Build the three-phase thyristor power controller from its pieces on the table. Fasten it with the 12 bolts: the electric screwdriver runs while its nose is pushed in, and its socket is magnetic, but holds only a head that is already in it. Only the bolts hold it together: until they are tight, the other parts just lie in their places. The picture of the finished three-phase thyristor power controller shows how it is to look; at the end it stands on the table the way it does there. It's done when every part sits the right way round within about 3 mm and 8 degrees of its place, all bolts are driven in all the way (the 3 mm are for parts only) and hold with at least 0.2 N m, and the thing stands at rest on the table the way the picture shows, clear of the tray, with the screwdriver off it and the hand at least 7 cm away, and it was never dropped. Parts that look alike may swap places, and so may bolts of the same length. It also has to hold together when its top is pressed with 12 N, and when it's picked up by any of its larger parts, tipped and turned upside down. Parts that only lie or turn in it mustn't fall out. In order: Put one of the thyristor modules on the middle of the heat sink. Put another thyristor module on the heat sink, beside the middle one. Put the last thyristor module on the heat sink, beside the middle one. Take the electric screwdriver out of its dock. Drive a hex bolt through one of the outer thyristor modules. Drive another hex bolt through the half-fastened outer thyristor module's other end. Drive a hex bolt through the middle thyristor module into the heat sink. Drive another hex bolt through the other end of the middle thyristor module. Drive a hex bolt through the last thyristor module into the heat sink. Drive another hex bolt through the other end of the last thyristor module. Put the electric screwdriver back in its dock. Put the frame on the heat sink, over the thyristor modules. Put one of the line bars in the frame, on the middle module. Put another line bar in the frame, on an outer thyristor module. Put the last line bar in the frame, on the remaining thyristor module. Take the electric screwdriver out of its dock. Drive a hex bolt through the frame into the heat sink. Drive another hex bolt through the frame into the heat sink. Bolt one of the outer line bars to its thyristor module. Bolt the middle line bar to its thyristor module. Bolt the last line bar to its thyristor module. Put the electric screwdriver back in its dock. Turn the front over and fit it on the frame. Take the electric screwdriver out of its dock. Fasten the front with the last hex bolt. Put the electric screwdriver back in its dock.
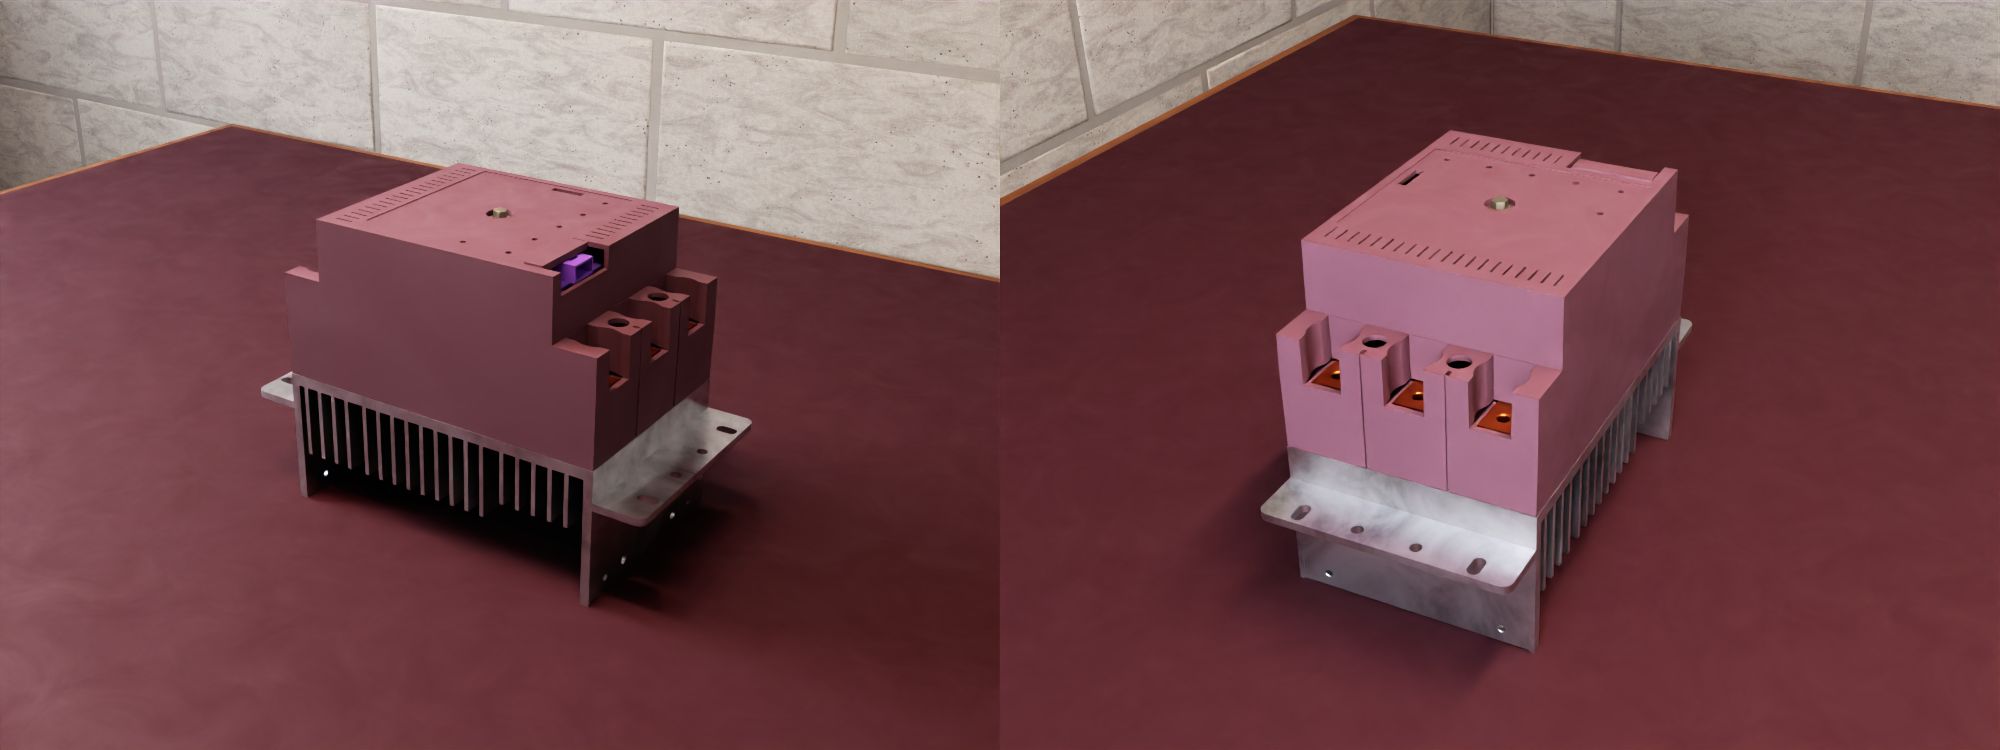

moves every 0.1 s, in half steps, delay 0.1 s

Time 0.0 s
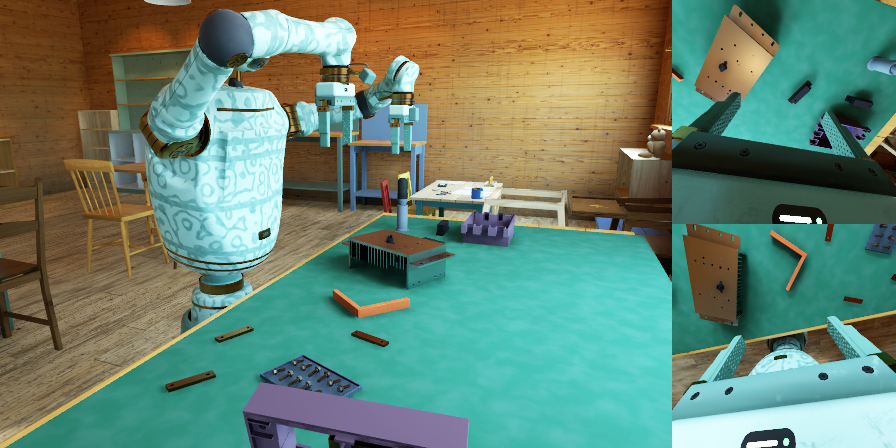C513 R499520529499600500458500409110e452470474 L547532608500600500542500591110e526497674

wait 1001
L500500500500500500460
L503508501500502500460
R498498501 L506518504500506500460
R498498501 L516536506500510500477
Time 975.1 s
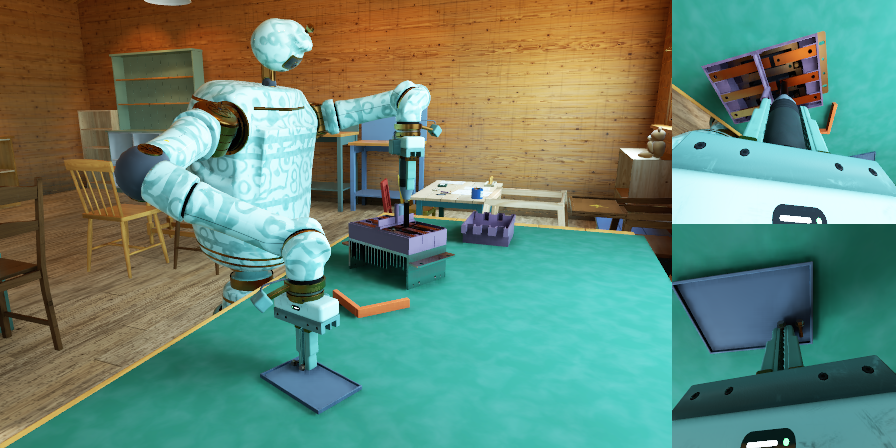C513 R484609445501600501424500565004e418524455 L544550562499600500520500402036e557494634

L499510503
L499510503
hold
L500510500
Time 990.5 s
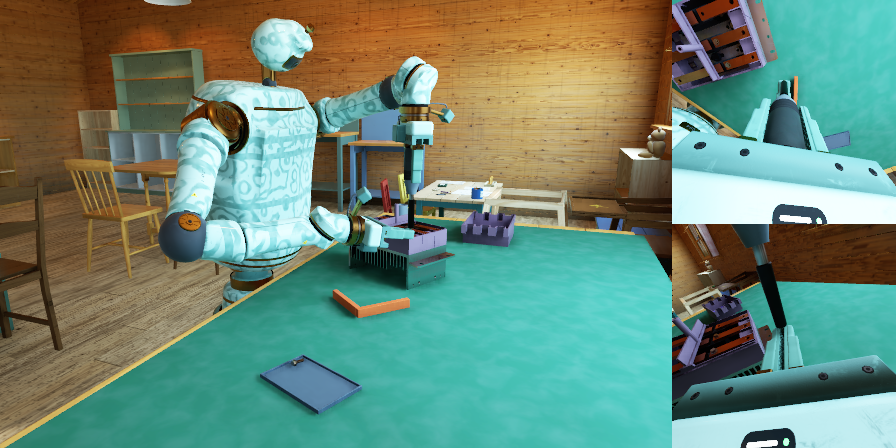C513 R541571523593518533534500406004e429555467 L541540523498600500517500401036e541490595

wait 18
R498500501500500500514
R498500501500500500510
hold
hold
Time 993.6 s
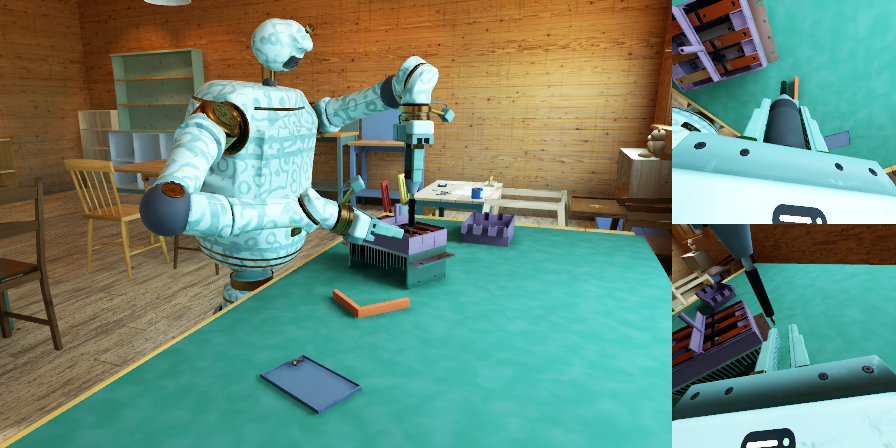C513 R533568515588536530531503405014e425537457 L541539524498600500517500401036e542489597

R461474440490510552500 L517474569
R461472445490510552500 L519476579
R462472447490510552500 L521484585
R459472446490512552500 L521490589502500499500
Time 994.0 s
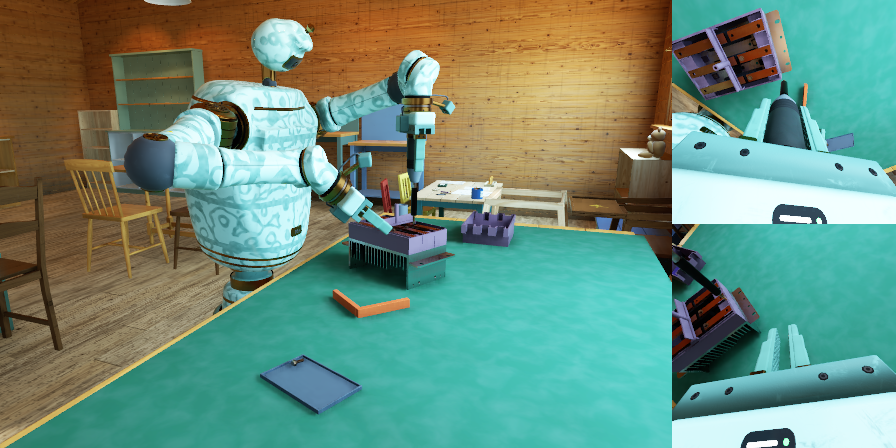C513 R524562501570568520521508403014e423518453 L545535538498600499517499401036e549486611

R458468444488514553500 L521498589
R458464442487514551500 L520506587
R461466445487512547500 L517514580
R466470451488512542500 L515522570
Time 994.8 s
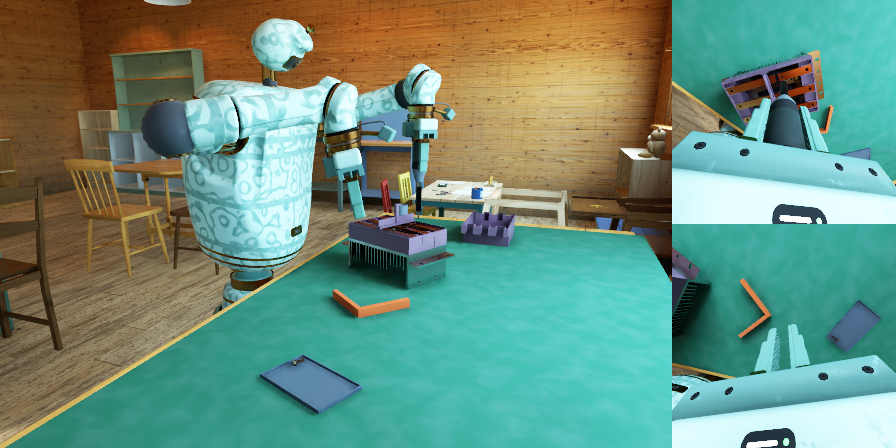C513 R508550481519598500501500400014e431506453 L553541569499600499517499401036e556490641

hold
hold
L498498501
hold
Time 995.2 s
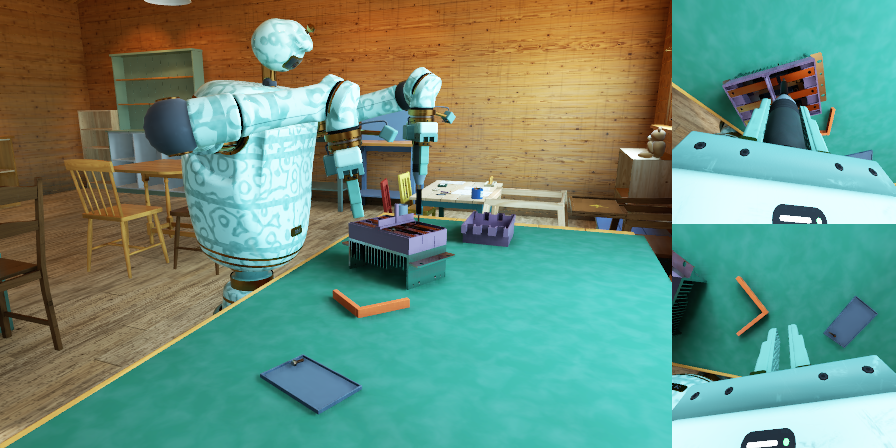C513 R508550481517599500501500400014e432506453 L553542570499600499517500401036e556491642

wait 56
L500500500
L500502500
L498504501
L496506502
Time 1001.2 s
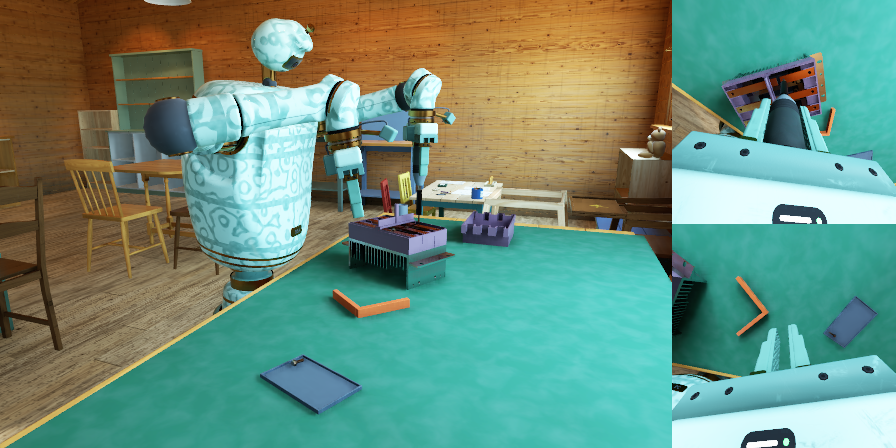C513 R508550480517599500501500400014e432506453 L554543570499600499517500401036e556492642

L496506502
L499504503
L501504502
hold
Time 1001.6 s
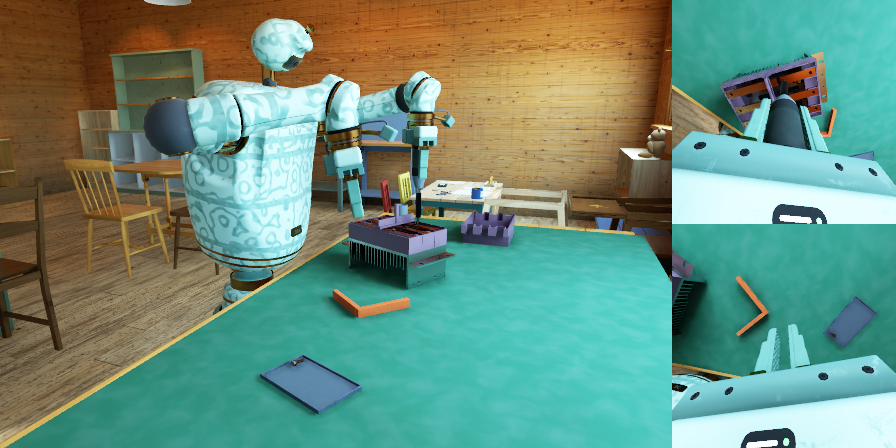C513 R508550480517599500501500400014e432506453 L553545570499600499517500401036e557493642

L498502501
hold
hold
hold
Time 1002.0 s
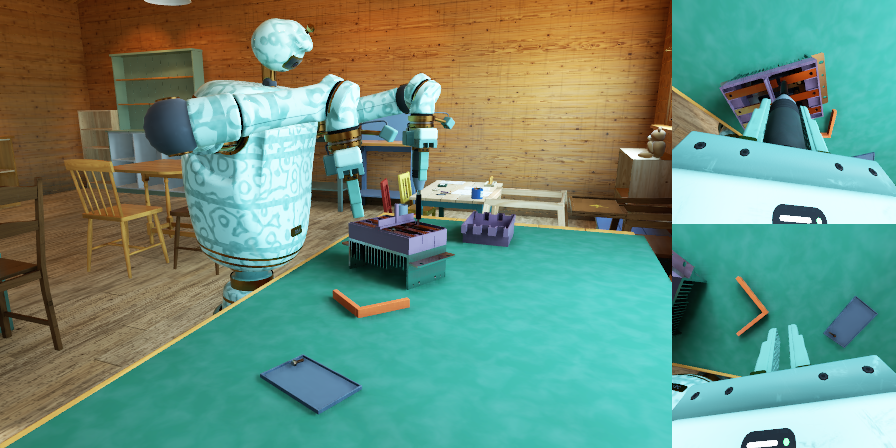C513 R508550480517599500501500400014e432506453 L553546570499600499517500401036e557493642

hold
hold
hold
hold
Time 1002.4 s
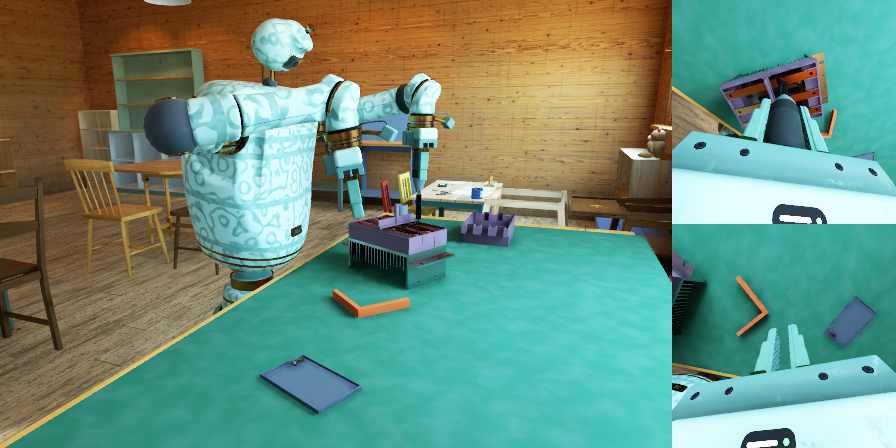C513 R508550480517599500501500400014e432506453 L553546570499600499517500401036e557493642

hold
hold
hold
hold
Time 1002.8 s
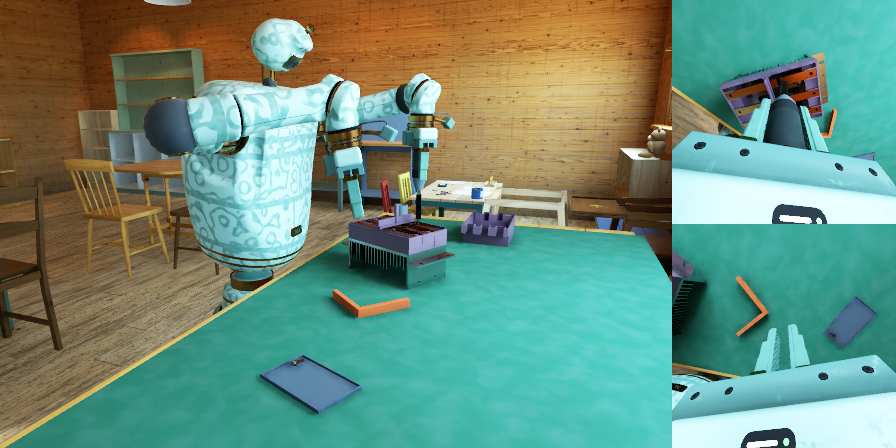C513 R508550480517599500501500400014e432506453 L553546570499600499517500401036e557493642

hold
hold
hold
L498498501
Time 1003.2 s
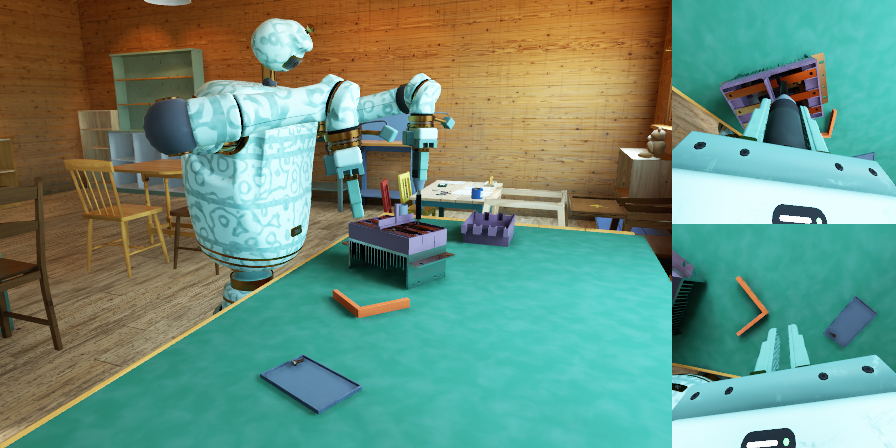C513 R508550480517599500501500400014e432506453 L553546570499600499517500401036e557493642

L498502501
L498508501
L498510501
L500510500
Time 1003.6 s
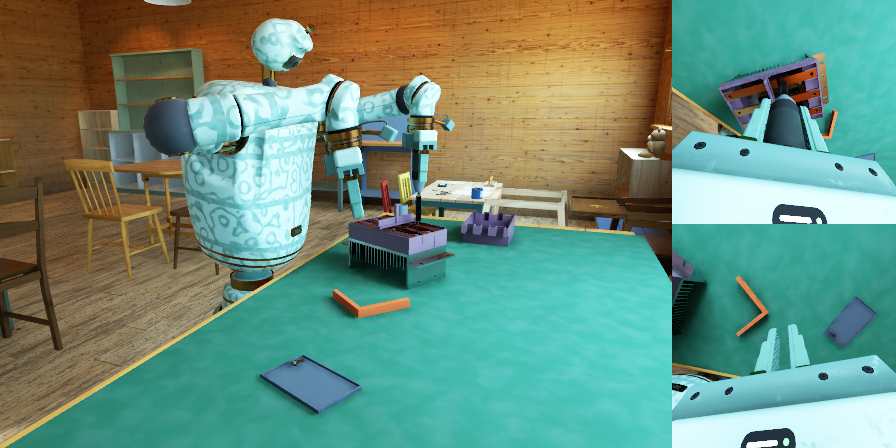C513 R508550480517599500501500400014e432506453 L553547570499600499517500401036e557494642

L500510500
L498512501
L498512501
hold
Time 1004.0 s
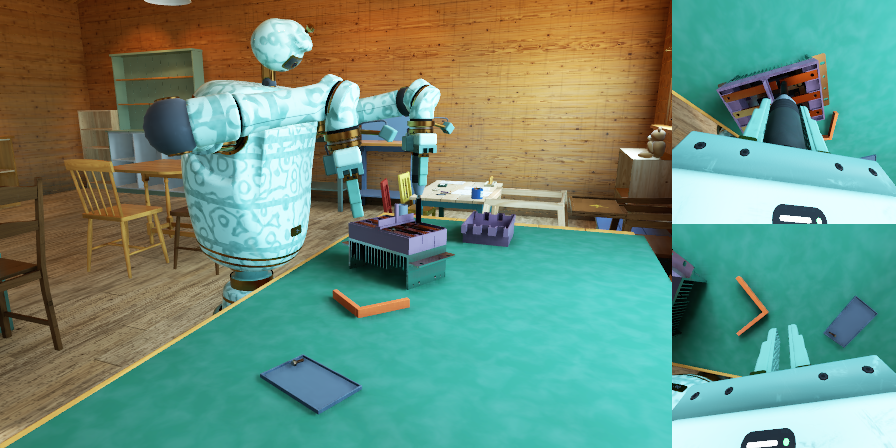C513 R508550481517599500501499400014e432506453 L553549570499600499517499401036e557496642

L499508503
L498510501
hold
hold
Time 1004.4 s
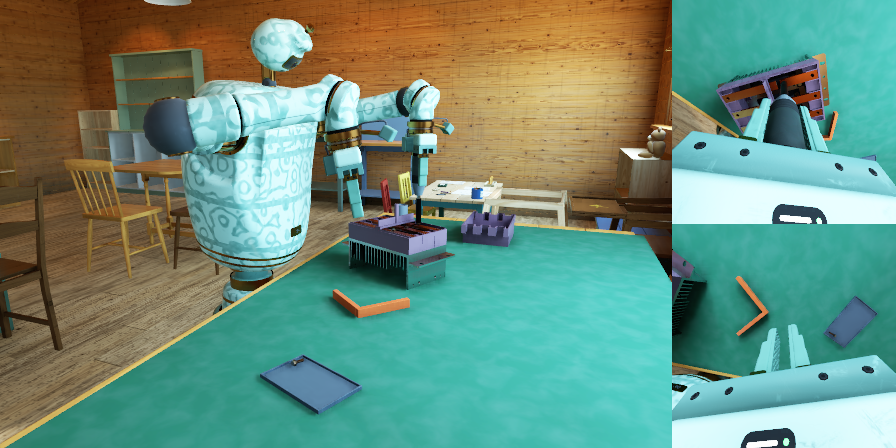C513 R508550481517599500501499400014e432506453 L553549570499600499517499401036e557496642

L500510500
hold
L499510503
hold
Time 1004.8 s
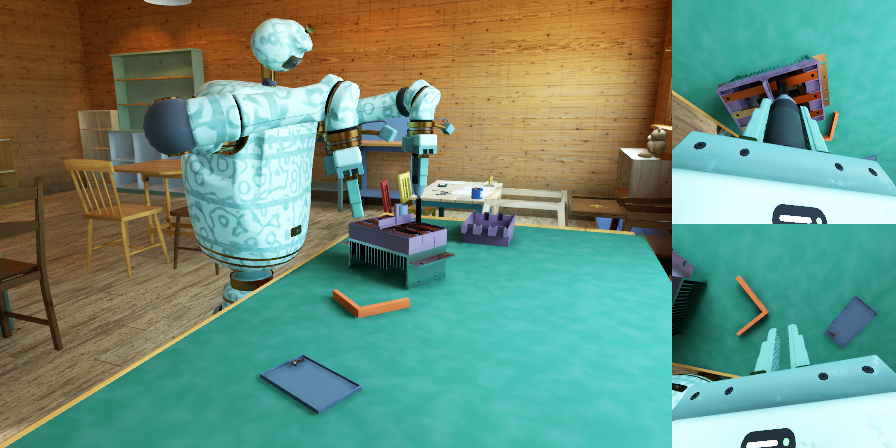C513 R508550481517599500501499400014e432506453 L553550570499600499517500401036e557496642

L498510501
hold
L500510500
hold
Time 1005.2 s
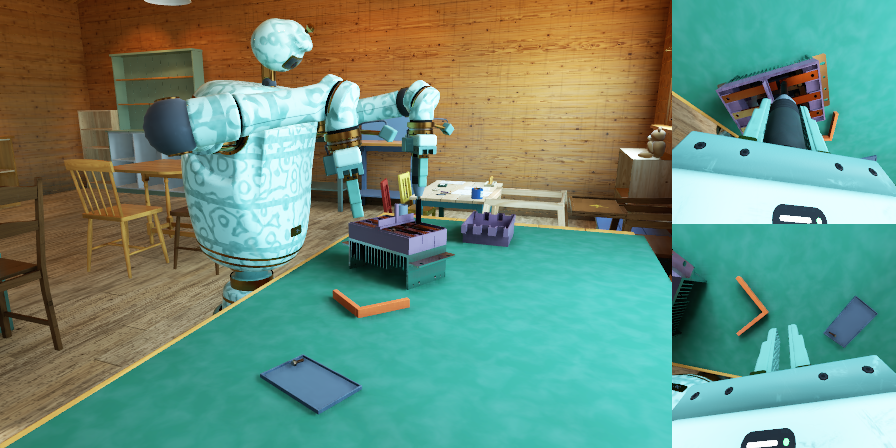C513 R508550481517599500501499400014e432506453 L553550570499600499517499401036e557496642

L498510501
L498510501
hold
hold
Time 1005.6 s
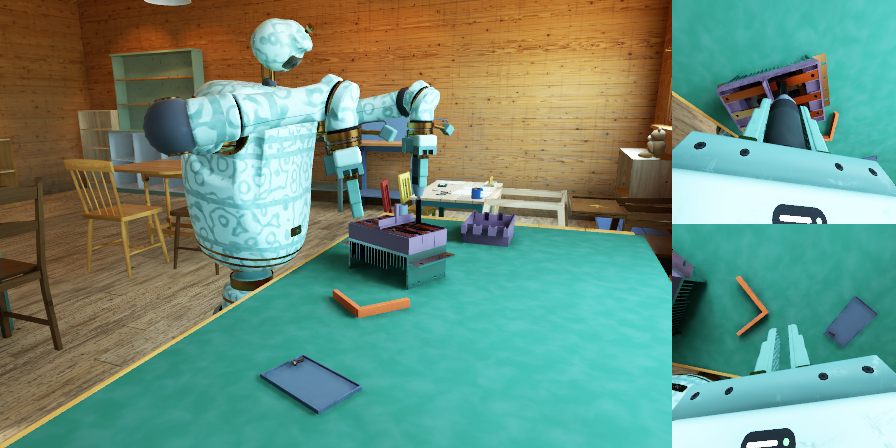C513 R508550481517599500501499400014e432506453 L553550570499600499517499401036e557496642

L499510503
hold
L498510501
L500510500
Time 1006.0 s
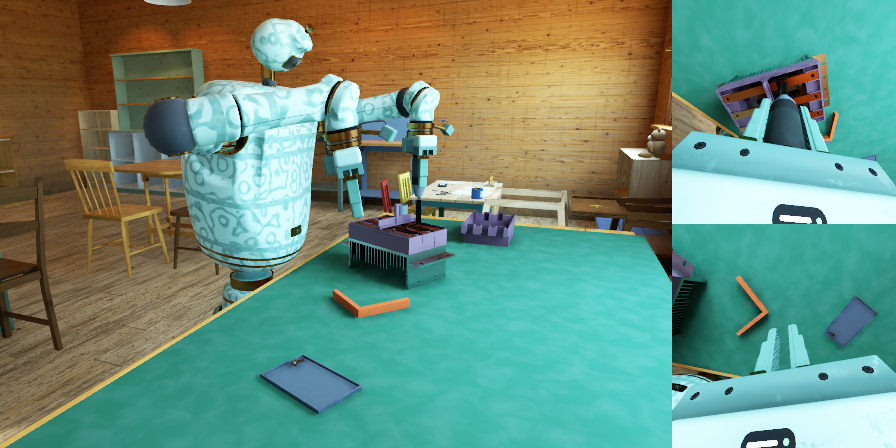C513 R508550481517599500501499400014e432506453 L553550570499600499517499401036e557496643

hold
L498510501
hold
L498510501
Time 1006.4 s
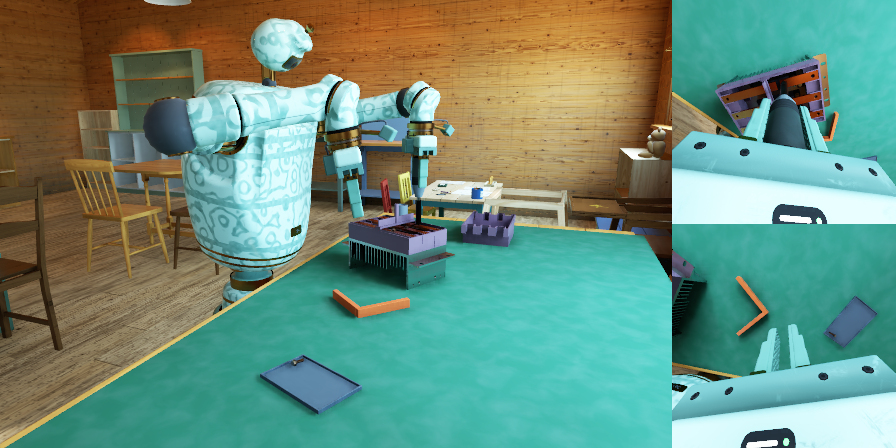C513 R508550481517599500501499400014e432506453 L553550570499600499517499401036e557496642

hold
hold
L498510501
hold
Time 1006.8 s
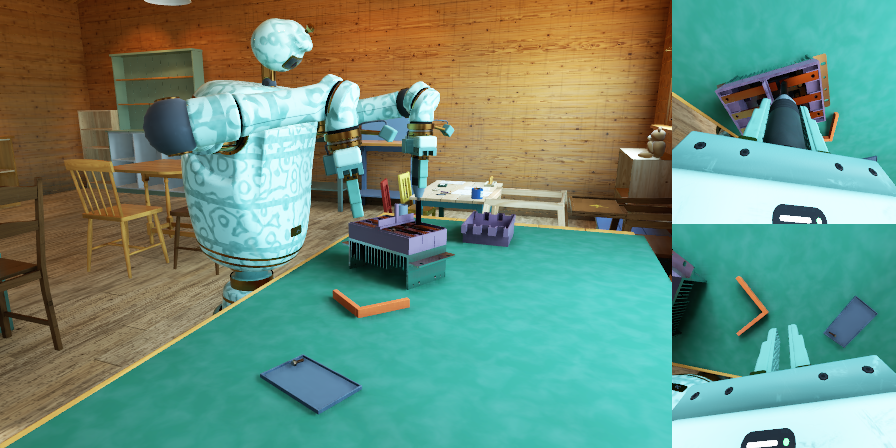C513 R508550481517599500501499400014e432506453 L553551570499600499517499401036e557497642

L498510501
hold
L499510503
hold
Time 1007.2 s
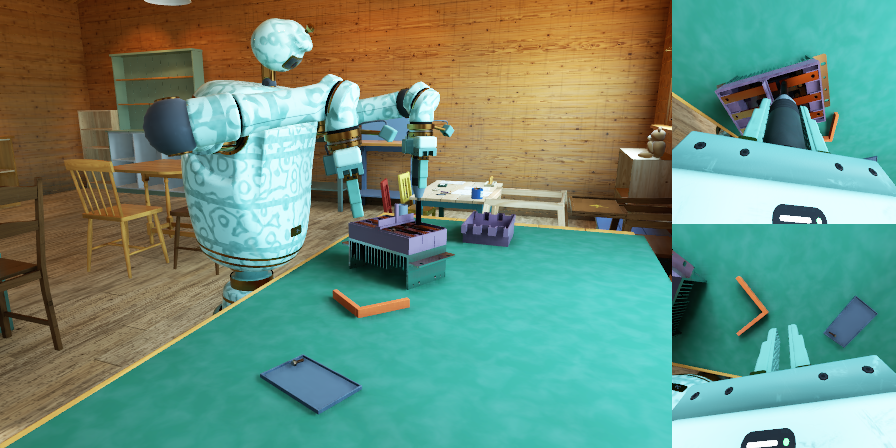C513 R508550481517599500501499400014e432506453 L553551570499600499517499402036e558497642

L498512501
hold
L498510501
hold
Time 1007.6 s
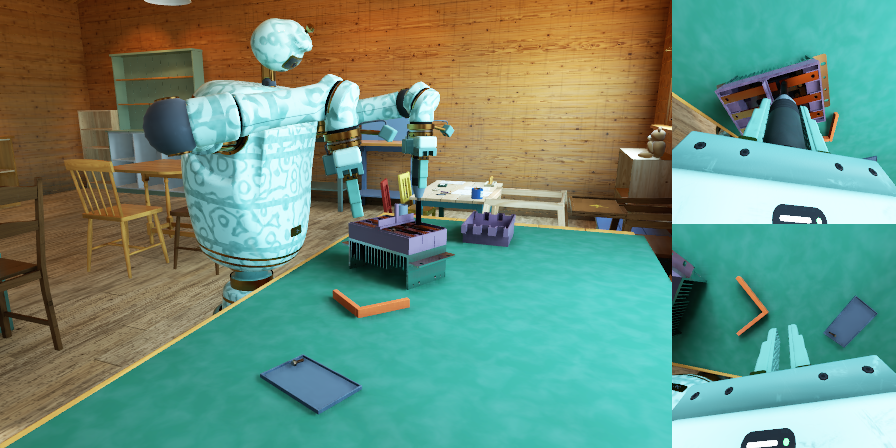C513 R508550481517599500501499400014e432506453 L553551570499600499517499401036e558497642

hold
hold
hold
hold
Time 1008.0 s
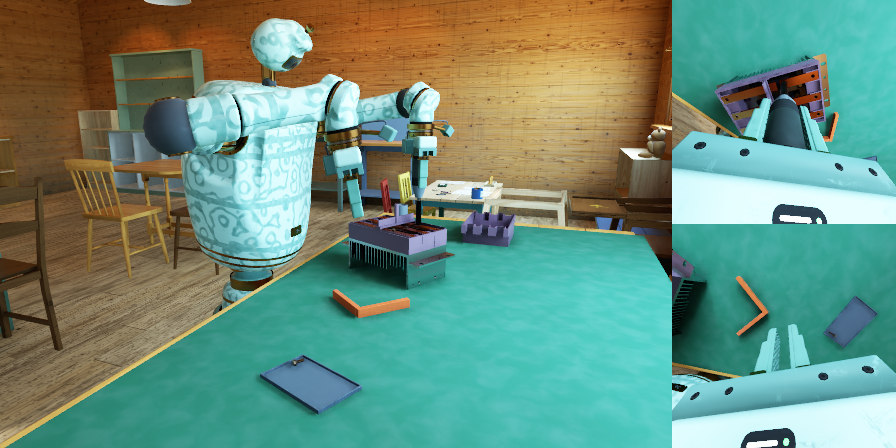C513 R508550481517599500501499400014e432506453 L553551570499600499517499401036e558497642

hold
hold
hold
hold
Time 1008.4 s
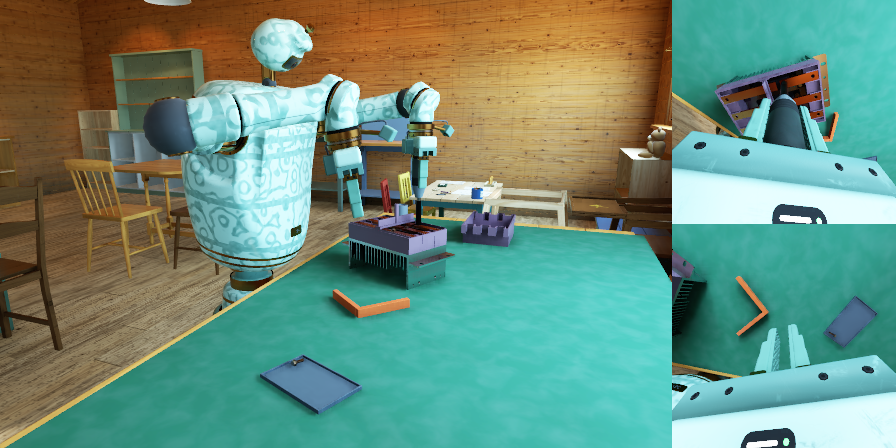C513 R508550481517599500501499400014e432506453 L553551570499600499517499401036e558497642

hold
hold
hold
hold
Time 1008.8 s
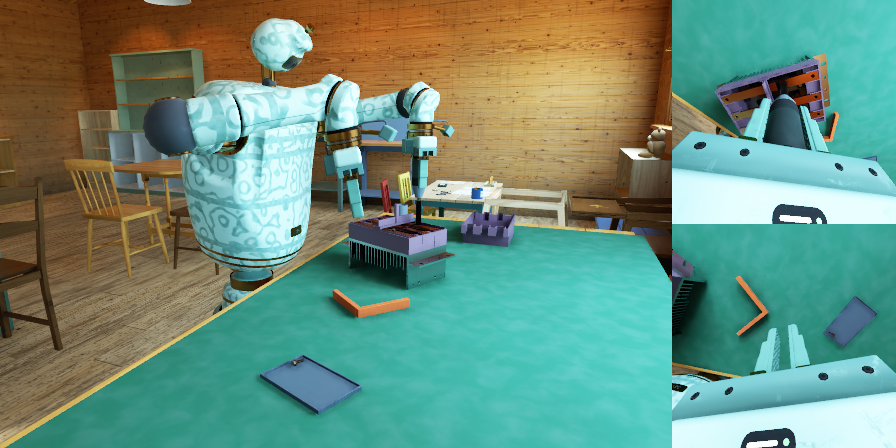C513 R508550481517599500501499400014e432506453 L553551570499600499517499401036e558497642

hold
hold
hold
hold
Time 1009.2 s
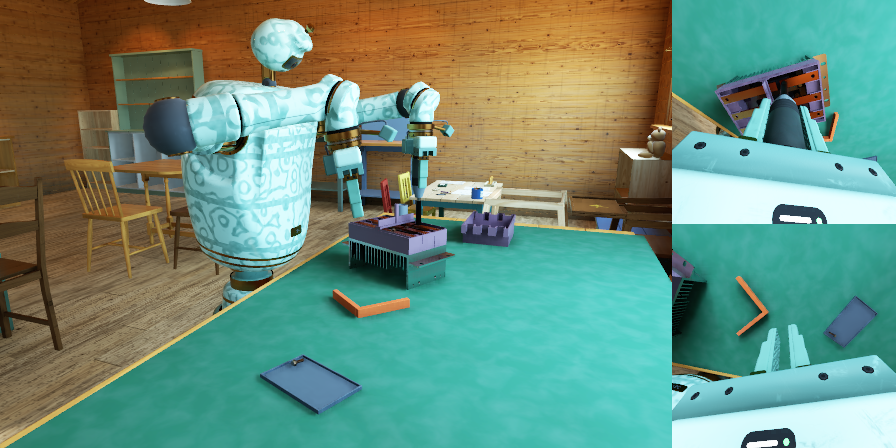C513 R508550481517599500501499400014e432506453 L553551570499600499517499401036e558497642

hold
hold
hold
hold
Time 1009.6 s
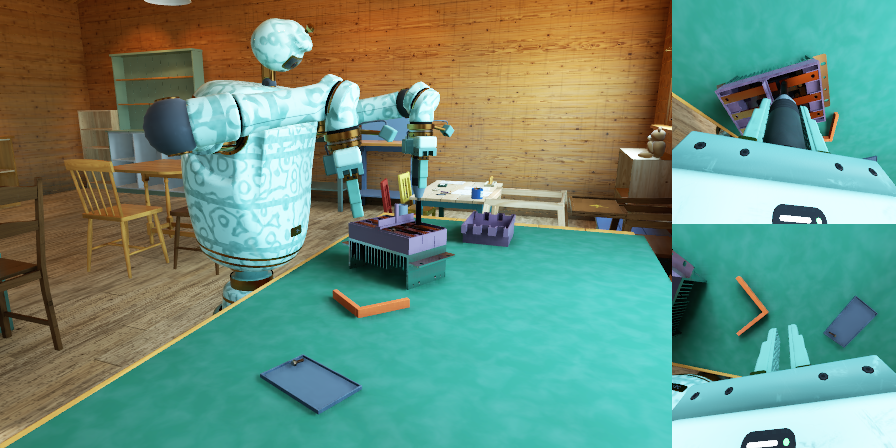C513 R508550481517599500501499400014e432506453 L553551570499600499517499401036e558497642

hold
hold
hold
hold
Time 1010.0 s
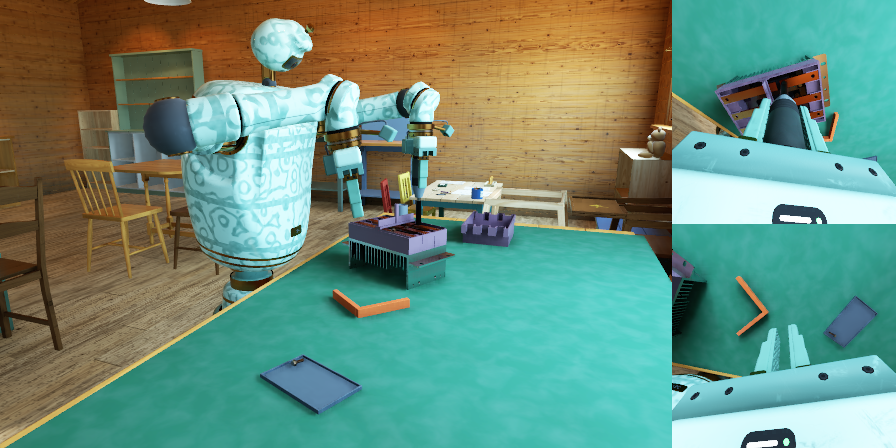C513 R508550481517599500501499400014e432506453 L553551570499600499517499401036e558497642

hold
hold
hold
hold
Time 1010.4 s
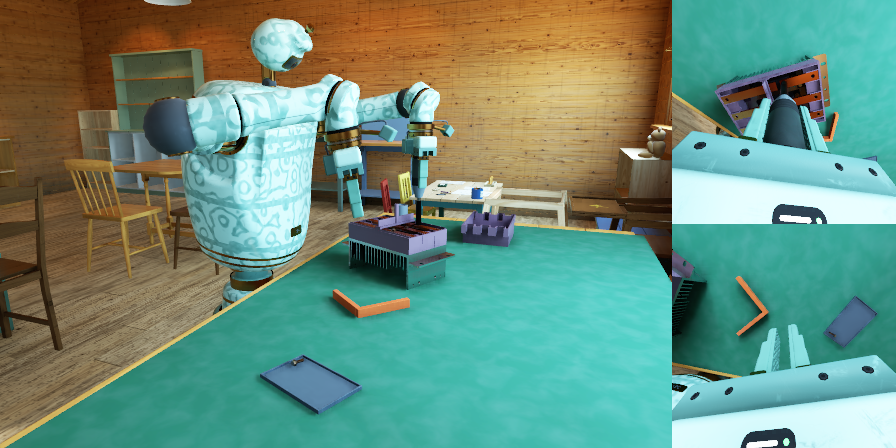C513 R508550481517599500501499400014e432506453 L553551570499600499517499401036e558497642

hold
hold
hold
hold
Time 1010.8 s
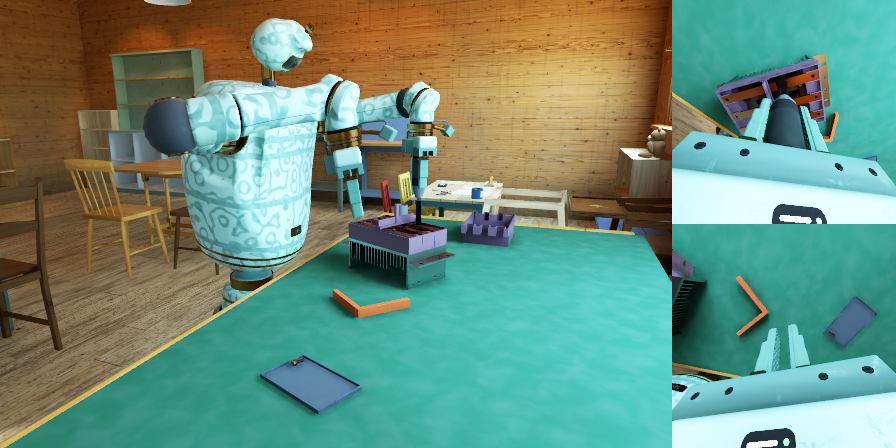C513 R508550481517599500501499400014e432506453 L553551570499600499517499401036e558497642

hold
hold
hold
hold
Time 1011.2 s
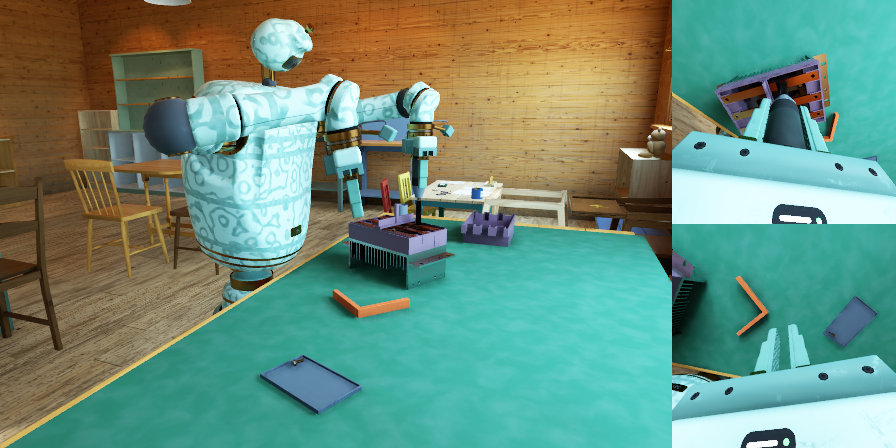C513 R508550481517599500501499400014e432506453 L553551570499600499517499401036e558497642

hold
hold
hold
hold
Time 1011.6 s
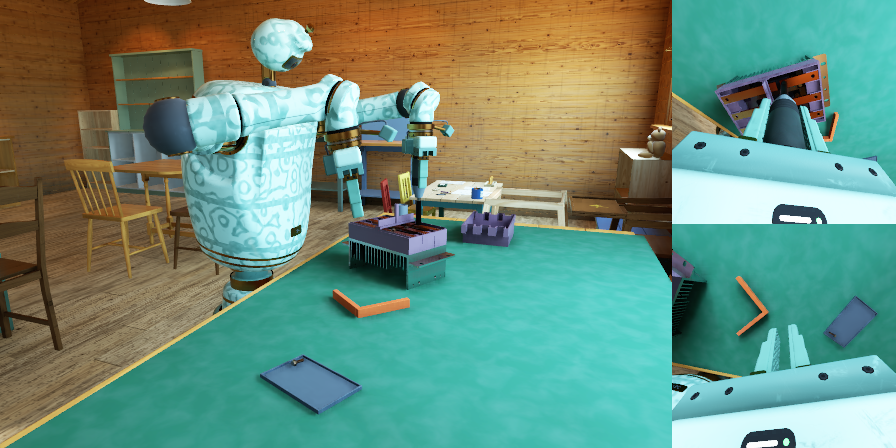C513 R508550481517599500501499400014e432506453 L553551570499600499517499401036e558497642

hold
hold
hold
hold
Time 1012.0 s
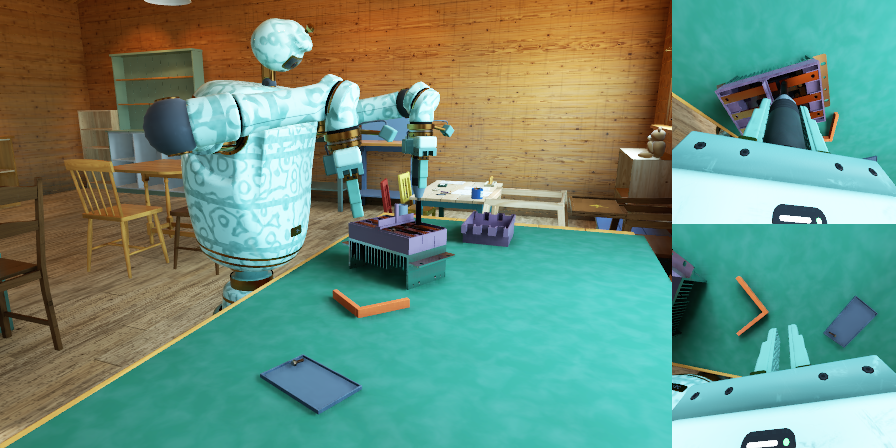C513 R508550481517599500501499400014e432506453 L553551570499600499517499401036e558497642

hold
hold
hold
hold
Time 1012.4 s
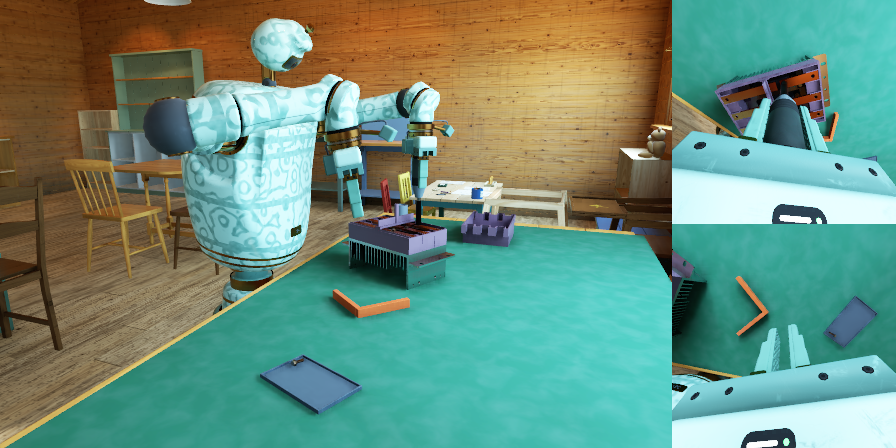C513 R508550481517599500501499400014e432506453 L553551570499600499517499401036e558497642

hold
hold
hold
hold
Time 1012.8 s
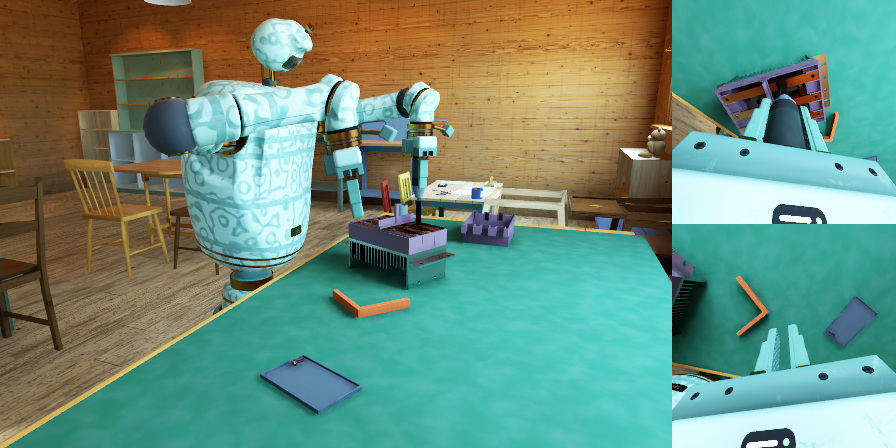C513 R508550481517599500501499400014e432506453 L553551570499600499517499401036e558497642

hold
hold
hold
hold
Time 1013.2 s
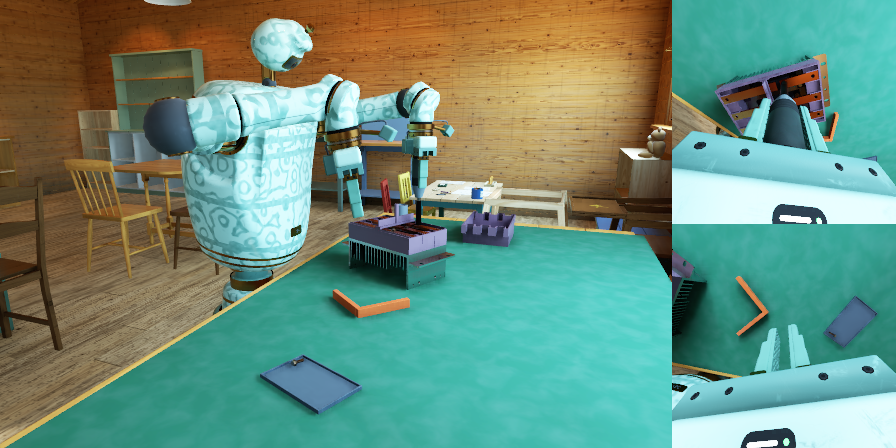C513 R508550481517599500501499400014e432506453 L553551570499600499517499401036e558497642

hold
hold
hold
hold
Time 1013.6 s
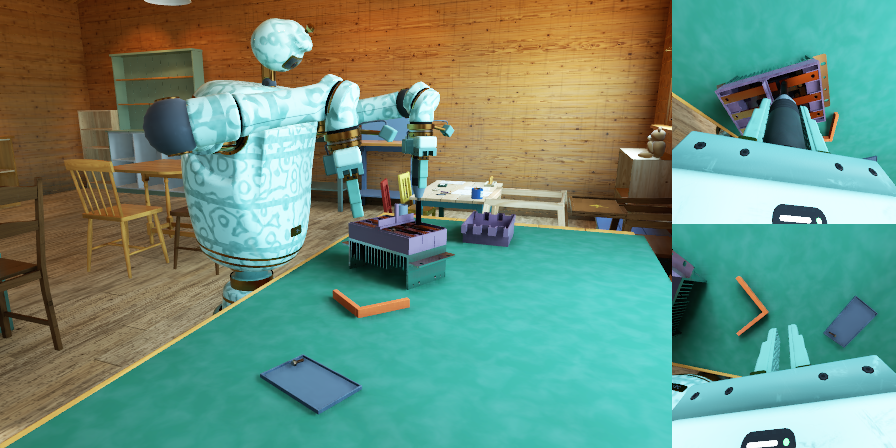C513 R508550481517599500501499400014e432506453 L553551570499600499517499401036e558497642

hold
hold
hold
hold
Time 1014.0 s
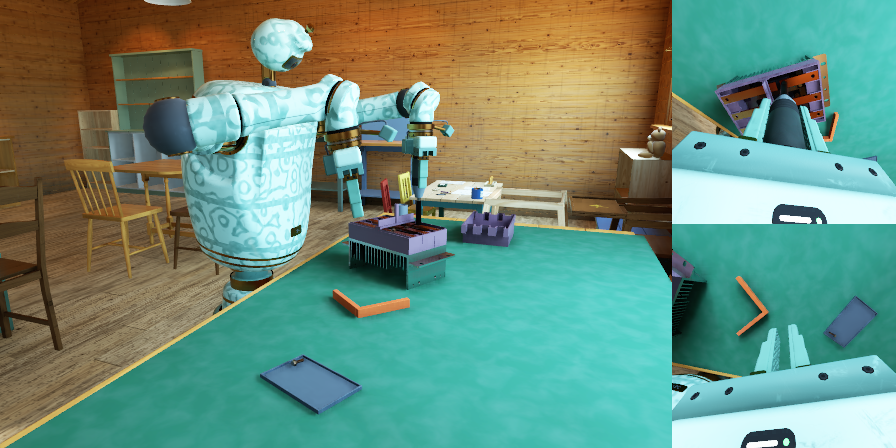C513 R508550481517599500501499400014e432506453 L553551570499600499517499401036e558497642

hold
hold
hold
hold
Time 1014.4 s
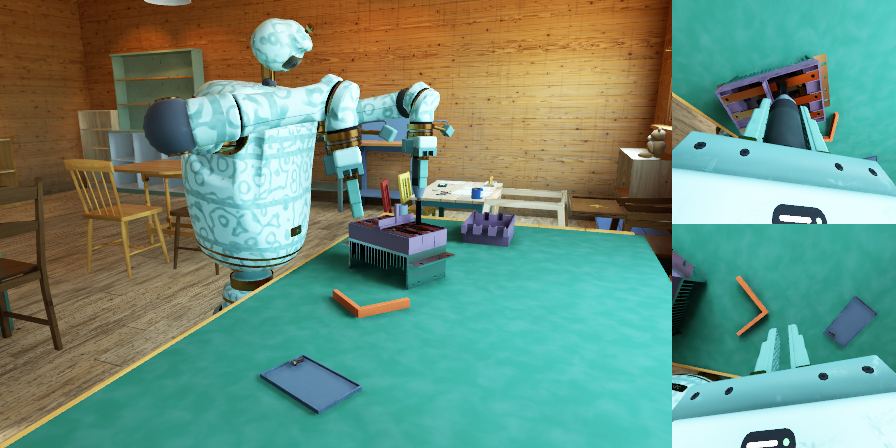C513 R508550481517599500501499400014e432506453 L553551570499600499517499401036e558497642

hold
hold
hold
hold
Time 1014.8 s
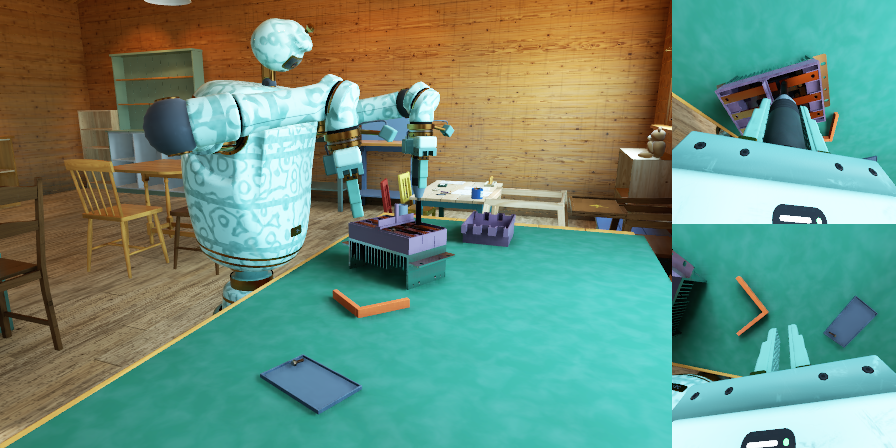C513 R508550481517599500501499400014e432506453 L553551570499600499517499401036e558497642

hold
hold
hold
hold
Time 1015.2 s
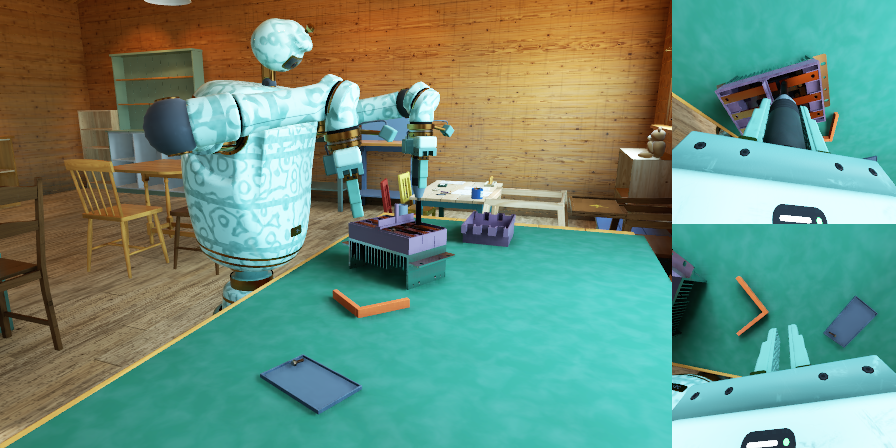C513 R508550481517599500501499400014e432506453 L553551570499600499517499401036e558497642

hold
hold
hold
hold
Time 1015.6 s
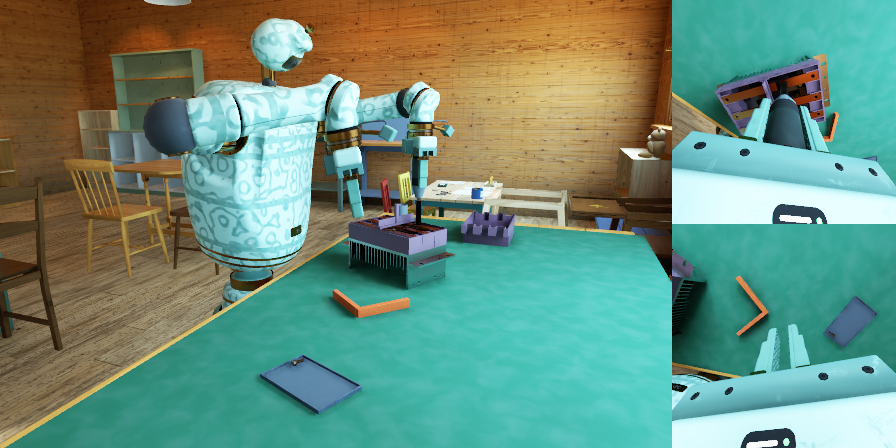C513 R508550481517599500501499400014e432506453 L553551570499600499517499401036e558497642

hold
hold
hold
hold
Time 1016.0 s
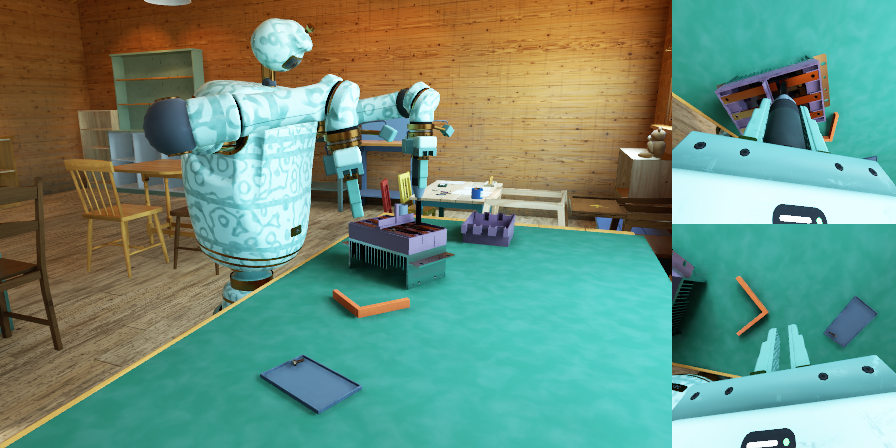C513 R508550481517599500501499400014e432506453 L553551570499600499517499401036e558497642

hold
hold
hold
hold
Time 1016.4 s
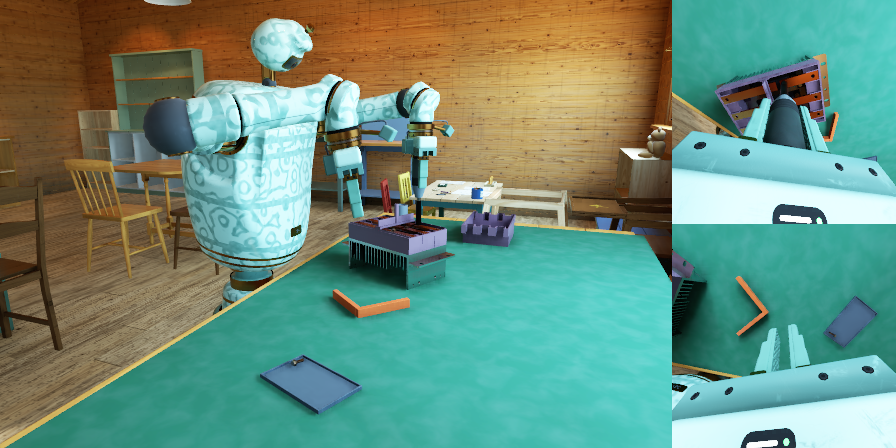C513 R508550481517599500501499400014e432506453 L553551570499600499517499401036e558497642

hold
hold
hold
hold
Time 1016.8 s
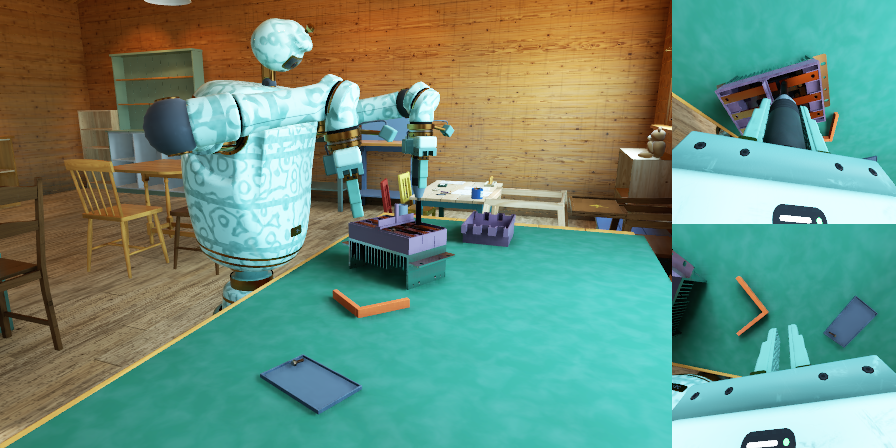C513 R508550481517599500501499400014e432506453 L553551570499600499517499401036e558497642

hold
hold
hold
hold
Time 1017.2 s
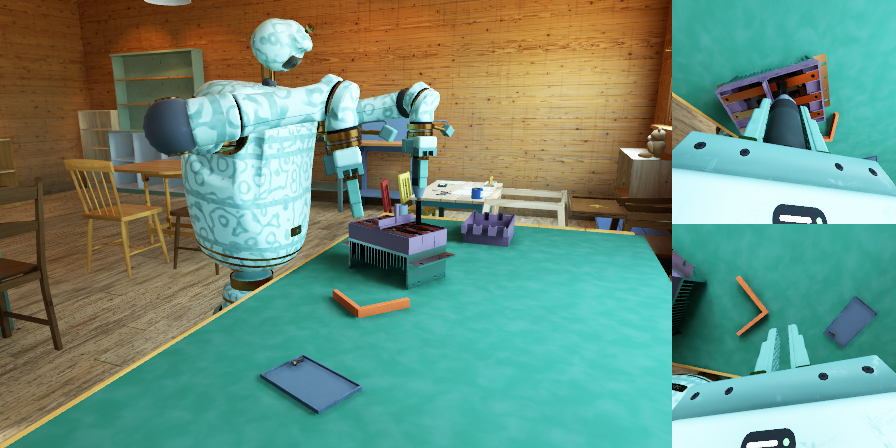C513 R508550481517599500501499400014e432506453 L553551570499600499517499401036e558497642

hold
hold
hold
hold
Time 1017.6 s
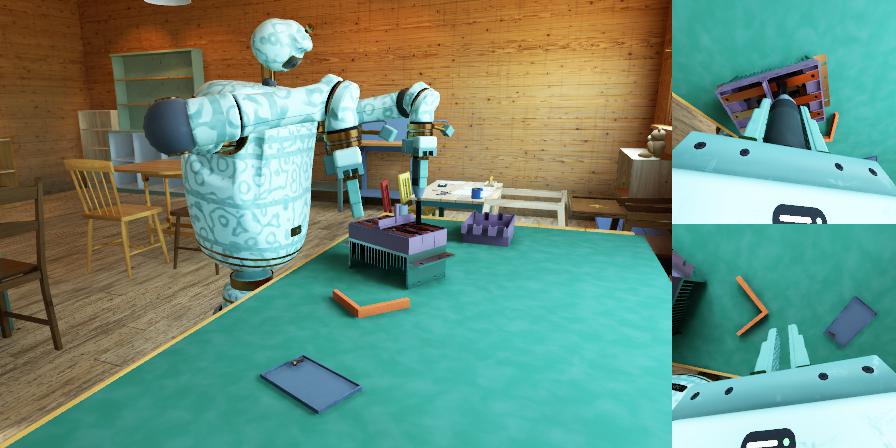C513 R508550481517599500501499400014e432506453 L553551570499600499517499401036e558497642

hold
hold
hold
hold
